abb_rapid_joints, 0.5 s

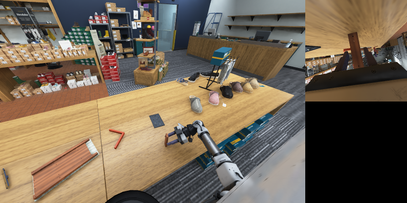R joints 107 68 -96 83 -52 89 -99, 551 -303 64, 26 82 -50, -95 30 0, 45. Torso joints 660. Base. Head -26 38. Camera 248 -38 704, 71 -35 -61, -44 -90 0
MoveAbsJ [107.4,67.9,-96.2,83.0,-51.6,89.0,-99.4], vmax, fine, tool0;
g_MoveTo 45.4;
Set_torso [659.6];
Set_base [0.0,0.0,0.0];
Set_head [-26.1,37.9];

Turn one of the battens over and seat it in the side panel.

g_MoveTo 0.0;
Set_base [-0.2,-0.2,0.0];
Set_head [-25.0,38.3];
